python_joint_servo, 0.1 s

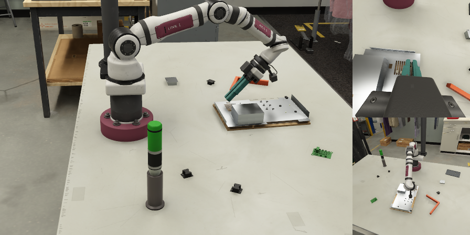R joints -15 70 56 -134 -118 48, 360 120 806, -66 -6 -75, -8 100 0, 6. Camera 1 -1324 1496, 11 88 -47, 99 -11 2
arm.servo_j([-0.254, 1.216, 0.975, -2.341, -2.060, 0.834])
arm.gripper.move(0.006)

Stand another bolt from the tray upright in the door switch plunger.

arm.servo_j([-0.251, 1.228, 0.967, -2.348, -2.053, 0.828])
arm.gripper.move(0.004)
